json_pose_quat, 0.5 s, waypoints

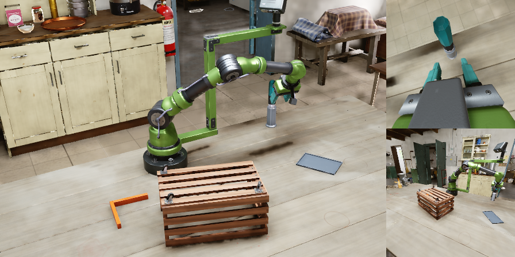R -11 523 156, -60 9 -80, 15 99 0, 50. Camera 1514 -548 981, -81 36 -46, 42 90 -4
{"arm": {"position": [-0.011, 0.523, 0.156], "rotation": [0.319, -0.072, -0.945, -0.024], "gripper": 0.050}}

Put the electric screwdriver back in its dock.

{"arm": {"position": [-0.004, 0.522, 0.159], "rotation": [0.318, -0.071, -0.945, -0.023]}}
